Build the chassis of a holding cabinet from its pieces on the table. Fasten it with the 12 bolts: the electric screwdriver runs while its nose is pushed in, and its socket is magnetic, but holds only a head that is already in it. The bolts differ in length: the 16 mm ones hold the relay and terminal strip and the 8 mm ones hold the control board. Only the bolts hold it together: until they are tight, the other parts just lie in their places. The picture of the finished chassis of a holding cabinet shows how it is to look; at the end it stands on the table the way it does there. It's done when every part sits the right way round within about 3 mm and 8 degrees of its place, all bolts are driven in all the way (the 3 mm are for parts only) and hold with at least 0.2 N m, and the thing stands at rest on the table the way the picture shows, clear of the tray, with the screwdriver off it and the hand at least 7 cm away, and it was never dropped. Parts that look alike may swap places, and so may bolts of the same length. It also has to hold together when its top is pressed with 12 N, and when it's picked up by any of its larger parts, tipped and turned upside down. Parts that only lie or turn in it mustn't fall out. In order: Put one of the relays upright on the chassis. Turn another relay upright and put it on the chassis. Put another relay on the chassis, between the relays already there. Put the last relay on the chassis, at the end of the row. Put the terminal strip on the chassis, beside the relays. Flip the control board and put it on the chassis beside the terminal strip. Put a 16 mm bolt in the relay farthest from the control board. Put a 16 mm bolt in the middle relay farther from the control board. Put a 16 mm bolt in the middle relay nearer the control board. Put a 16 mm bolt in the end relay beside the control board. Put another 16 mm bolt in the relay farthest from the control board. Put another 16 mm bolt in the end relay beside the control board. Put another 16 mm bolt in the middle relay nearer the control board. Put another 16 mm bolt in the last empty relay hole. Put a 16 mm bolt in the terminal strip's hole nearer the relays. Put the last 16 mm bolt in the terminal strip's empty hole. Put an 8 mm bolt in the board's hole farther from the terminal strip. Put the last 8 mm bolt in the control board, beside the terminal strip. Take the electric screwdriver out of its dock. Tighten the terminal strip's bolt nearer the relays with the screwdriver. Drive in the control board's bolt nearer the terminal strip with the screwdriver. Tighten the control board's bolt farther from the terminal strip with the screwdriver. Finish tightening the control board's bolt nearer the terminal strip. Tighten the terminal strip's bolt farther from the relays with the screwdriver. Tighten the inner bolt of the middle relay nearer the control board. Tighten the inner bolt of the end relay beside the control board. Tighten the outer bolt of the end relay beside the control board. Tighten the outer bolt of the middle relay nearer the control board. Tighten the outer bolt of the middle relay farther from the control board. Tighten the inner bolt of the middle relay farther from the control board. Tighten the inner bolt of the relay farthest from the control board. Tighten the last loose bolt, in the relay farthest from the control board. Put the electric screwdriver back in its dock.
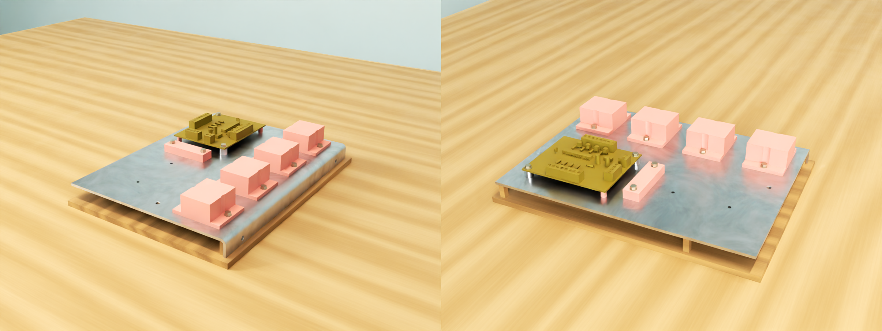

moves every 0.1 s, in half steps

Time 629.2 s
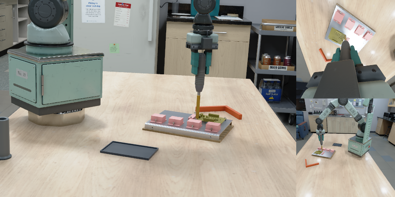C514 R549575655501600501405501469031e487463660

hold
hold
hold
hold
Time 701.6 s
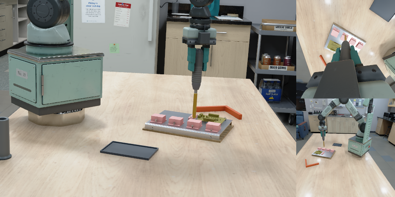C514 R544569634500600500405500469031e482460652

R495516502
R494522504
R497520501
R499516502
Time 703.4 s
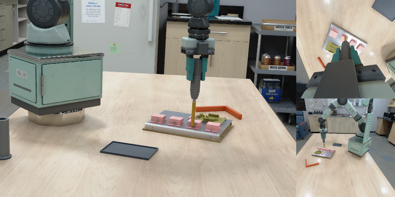C514 R543577635500600500405500469031e486463652

R500506500500500500500
hold
R500508500
hold
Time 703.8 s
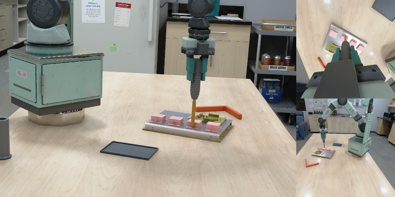C514 R543577635500600500405500469031e486463652

hold
hold
R499508502
hold
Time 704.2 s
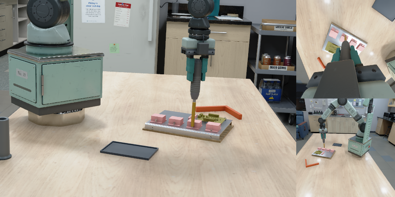C514 R543577635500600500405500469031e486463652

hold
hold
hold
R500508500
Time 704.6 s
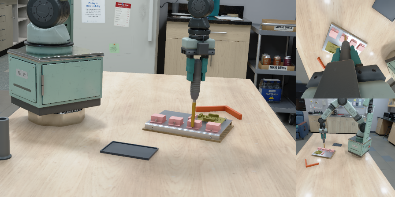C514 R543577635500600500405500469031e486463652

hold
hold
hold
hold
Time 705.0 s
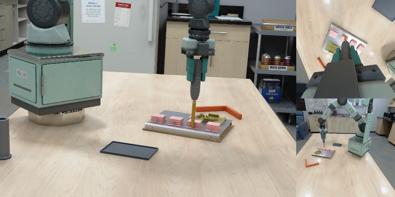C514 R544577635500600500405500469031e486464652

hold
R498508499
hold
hold
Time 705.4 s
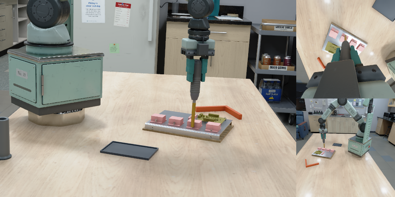C514 R543577635500600500405500469031e486464652

R499506502
hold
hold
R500508500
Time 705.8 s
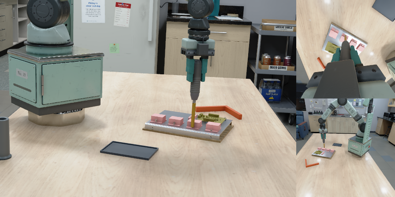C514 R543578635500600500405500469031e486464652

hold
hold
hold
hold
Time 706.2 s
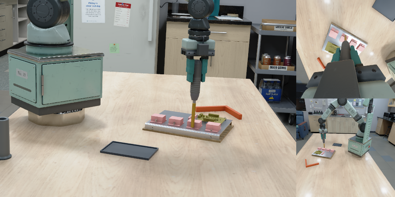C514 R544578635500600500405500469031e486464652

hold
R500508500
hold
hold
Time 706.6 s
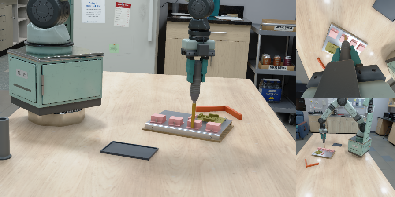C514 R544578635500600500405500469031e486464652

hold
hold
R499508502
hold
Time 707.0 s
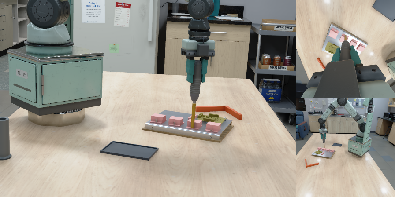C514 R544578635500600500405500469031e486464652

hold
hold
hold
R498508499
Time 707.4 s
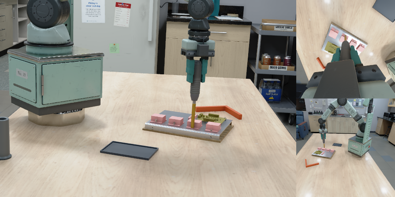C514 R543578635500600500405500468031e486464652

hold
hold
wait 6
R500504500
R500500500
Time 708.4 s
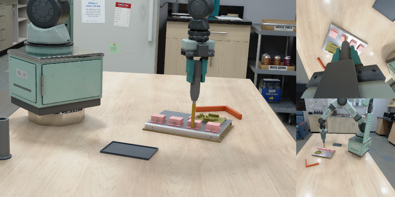C514 R543578635500600500405500469031e486464652

R498498499501500498500
R486500497503500490500
R476502495504500482500
R470502492506500479500
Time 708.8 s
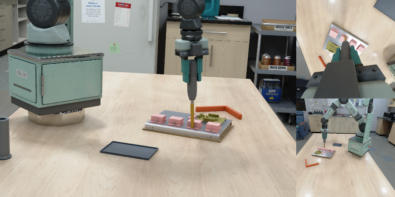C514 R540578634510600503406510469031e482460649

R470502489509500478500
R467502490508500475500
R469500491507500477500
R473500491507500481500
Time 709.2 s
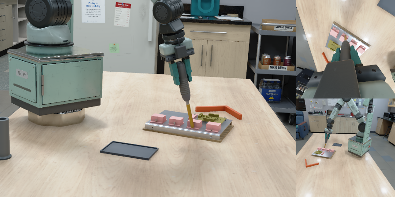C514 R533579632527596508409529470031e472455639

R477498493506500483500
R484496496504500488500
hold
R498494499
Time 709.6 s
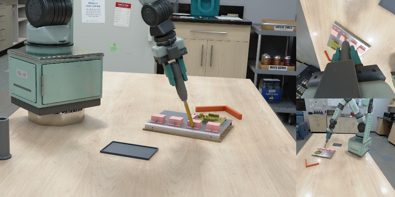C514 R530578631534593510411536471031e466455630

R500486500
R500474500
R500470500
R500480500
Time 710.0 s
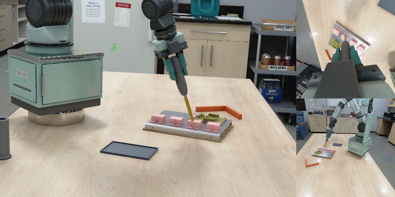C514 R530574631534594510411535471031e464452633

R498494499501500498500
hold
hold
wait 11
R501494503499500502500
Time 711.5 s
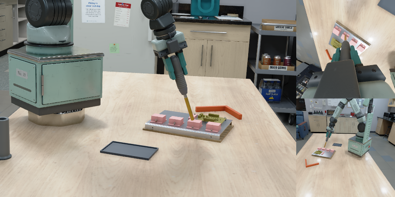C514 R530573631535593510411536471031e463452632

R501486507497500505500
R501480512497500514500
R499480524493500528500
R498482530489498535500
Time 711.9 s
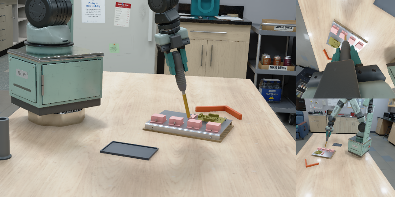C514 R530570634523597508408524470031e466450643

R495490529488500532500
R498498521491500527500
R498498517495500520500
R497498510496500512500
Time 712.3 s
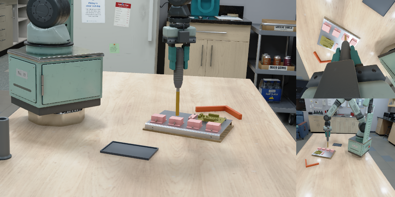C514 R529569639502600501405502469031e473452653

hold
hold
R500498500
hold
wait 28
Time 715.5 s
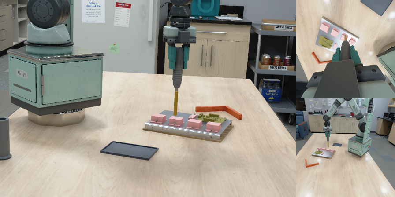C514 R529569640500600501405501469031e473453654

R499502502
R499510502
R500518500502500501500
R500520500
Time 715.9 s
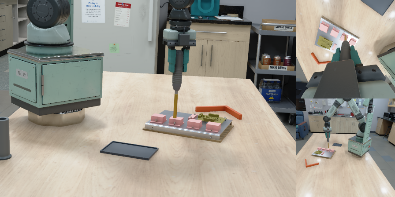C514 R529572640500600501405500469031e474454653

R500518500
R501512503
R500508504
R501506503
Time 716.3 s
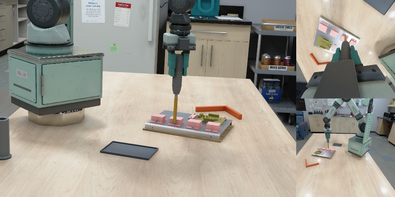C514 R529575640500600501405500469031e476455653

R500506500
R496502498
hold
hold
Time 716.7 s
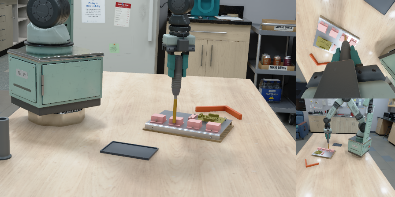C514 R529576640500600502405501469031e477455653

R502500501
hold
hold
hold
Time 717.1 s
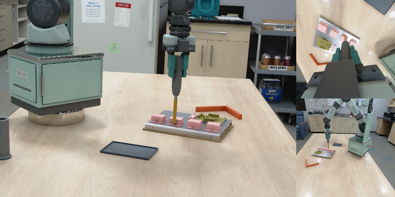C514 R529576640500600501405500469031e477456653

hold
hold
R500502500
R500506500
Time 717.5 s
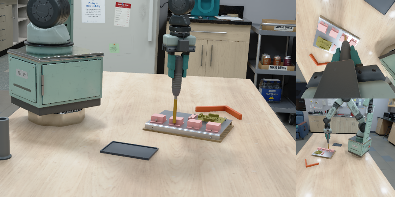C514 R529576640500600501405500469031e477456653

R500510500
R500510500
R500506500
hold
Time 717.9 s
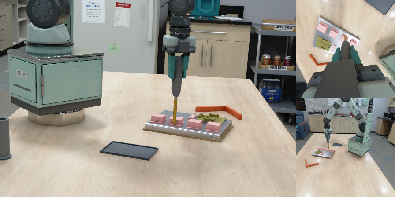C514 R529576640500600501405500469031e478456653

R500506500
hold
hold
R500506500
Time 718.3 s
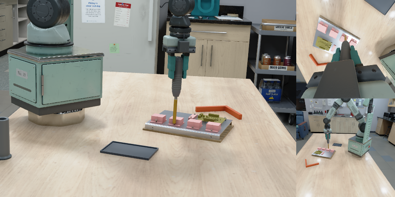C514 R529577640500600501405500469031e478456653

hold
hold
R500506500
hold
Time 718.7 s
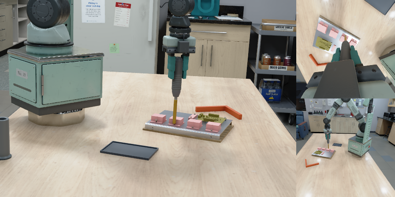C514 R529577640500600501405500469031e478456653

R500506500
hold
hold
hold
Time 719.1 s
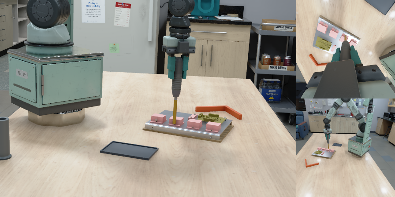C514 R529577640500600501405500469031e478456653

R500506500
hold
R500506500
hold
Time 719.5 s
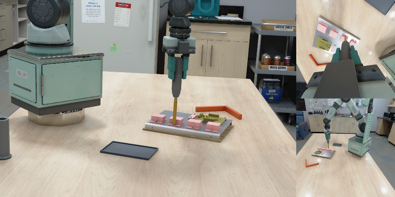C514 R529577640500600501405500469031e478456653

hold
R500506500
hold
R499508502
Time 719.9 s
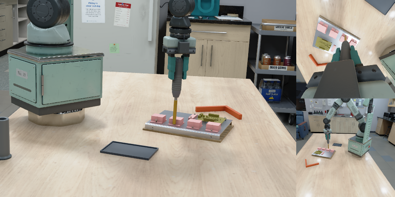C514 R529577640500600501405500469031e478456653

hold
hold
R500506500
R498506499501500498500
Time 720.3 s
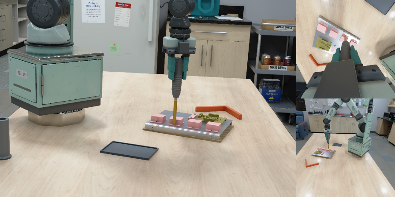C514 R529578640500600501405500469031e478456653

hold
hold
R500508500
hold
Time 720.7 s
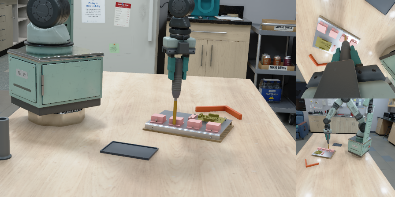C514 R529578640500600502405500469031e478457653

hold
hold
hold
hold
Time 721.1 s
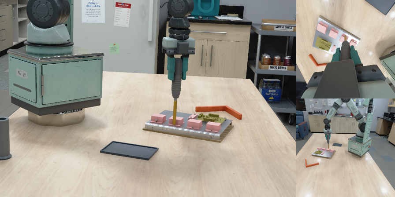C514 R529578640500600501405501469031e478456653

hold
hold
R499508502
hold
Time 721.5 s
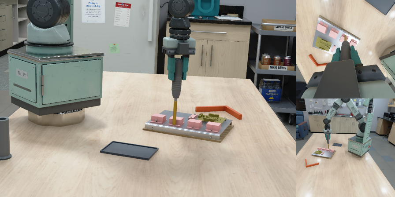C514 R529578640500600501405500469031e478457653

hold
hold
hold
hold
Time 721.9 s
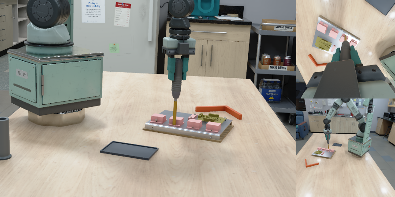C514 R529578640500600501405500468031e478457653

R500508500
hold
hold
hold
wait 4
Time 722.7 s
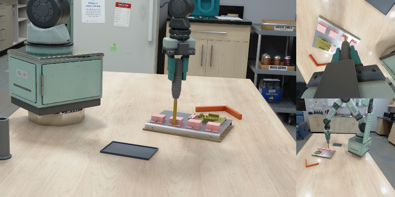C514 R529578640500600501405500469031e479457653

R500502500
R500498500
R502498492506500501500
R504500484513500502500
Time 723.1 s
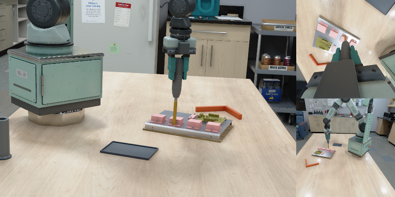C514 R529577639499600505405501469031e478457651

R508504475520500505500
R511502470523500507500
R508504466526500506500
R509504464526500506500
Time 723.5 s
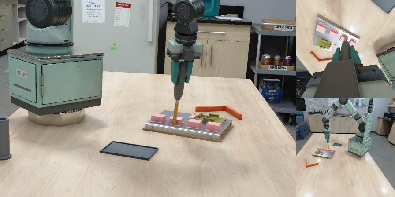C514 R531578632494597523405502469031e480462639

R510502471521500506500
R510500476517500506500
R507498481513500504500
R502500487508502502500
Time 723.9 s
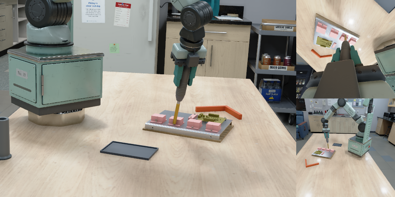C514 R533579627490593535405502469031e483468629

R500496496
R499490497
R500480500
R500468500
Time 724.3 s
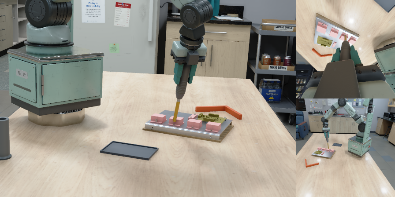C514 R532576627491593536405502469031e482467629

R500472500
hold
R500496500
hold
hold
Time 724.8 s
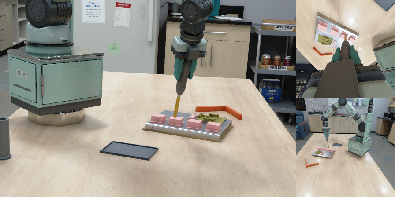C514 R532573627491593535405502469031e481466630

R502500496502500501500
hold
hold
hold
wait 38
